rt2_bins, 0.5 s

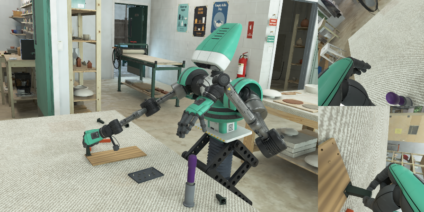R 678 -259 62, 1 -77 -64, 100 3 -2, 3, tips 16 33 124, 16 56 126, 6 45 63, -10 43 56, -22 42 51. L 445 341 316, 0 0 -100, -100 0 0, 96, tips 15 12 123, 21 -106 124, 4 -106 125, -13 -107 122, -28 -104 102. Base. Camera 1094 1198 686, -49 -84 -25, -87 49 5

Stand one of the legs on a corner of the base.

0 128 128 128 128 128 128 240 127 116 131 126 140 132 128 128 128 128 128 128 128 128 128 128 128 128 128 128 128 0 128 128 128 128 128 128 128 128 128 128 128 128 128 128 128 128 128 128
